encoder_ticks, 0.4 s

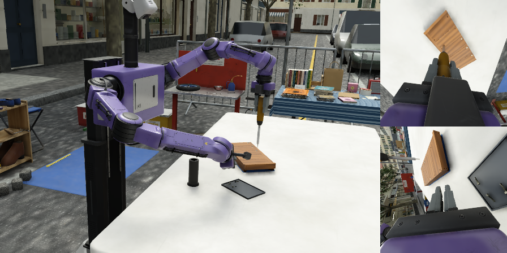R joints 74 36 88 76 127 58 -24, 565 -19 843, -3 86 -51, 30 -48 -83, 10. L joints 128 24 45 69 -17 -98 -43, 603 206 1022, 0 0 -100, -98 19 0, 29. Torso joints 691. Base. Camera 1028 -1365 1392, -42 86 -28, 89 45 3
2891,2456,3051,2911,3490,2703,1774,10,3510,2317,2561,2832,1851,934,1555,29,691,0,0,2048

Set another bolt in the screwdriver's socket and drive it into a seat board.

3063,2408,2871,2933,3431,2644,2450,10,3480,2344,2543,2814,1819,960,1502,0,691,0,0,2048
